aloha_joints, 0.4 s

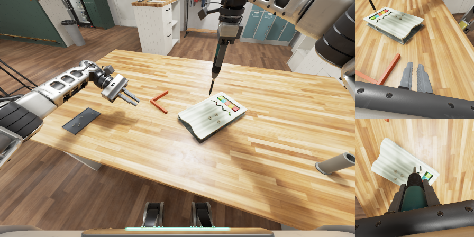R joints 101 17 -90 47 -84 100 -49, 587 -157 261, 0 1 -100, 99 -17 0, 34. L joints 64 35 -61 49 -60 94 -115, 518 185 110, -24 -79 -57, -86 44 -25, 11. Torso joints 365. Base. Head 0 50. Camera 117 0 474, 64 0 -77, 0 -100 0
[1.119, 0.613, -1.063, 0.862, -1.043, 1.633, -2.006, 0.10, 1.771, 0.290, -1.566, 0.825, -1.468, 1.748, -0.853, 0.31, 0.365, 0.000, 0.000, 0.000, 0.000, 0.872]

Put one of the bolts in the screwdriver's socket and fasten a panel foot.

[1.214, 0.767, -1.186, 0.938, -1.237, 1.710, -2.259, 0.10, 1.729, 0.358, -1.583, 0.797, -1.494, 1.708, -0.955, 0.00, 0.366, 0.000, 0.000, 0.000, 0.001, 0.870]
